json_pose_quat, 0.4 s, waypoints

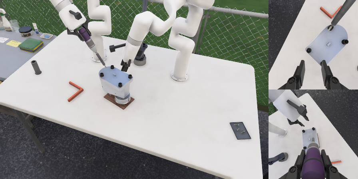R 449 -159 461, 11 62 -78, 87 -43 -23, 37. L 451 62 324, 14 -31 -94, -90 -44 1, 40. Camera 1255 409 1010, -66 -24 -71, -34 94 0
{"right": {"position": [0.449, -0.159, 0.461], "rotation": [0.259, -0.820, -0.465, -0.212], "gripper": 0.037}, "left": {"position": [0.451, 0.062, 0.324], "rotation": [0.093, 0.837, -0.519, 0.144], "gripper": 0.040}}

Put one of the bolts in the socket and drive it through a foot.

{"right": {"position": [0.422, -0.105, 0.450], "rotation": [0.093, -0.795, -0.588, -0.115], "gripper": 0.000}, "left": {"position": [0.440, 0.177, 0.308], "rotation": [0.039, 0.944, -0.309, 0.112]}}
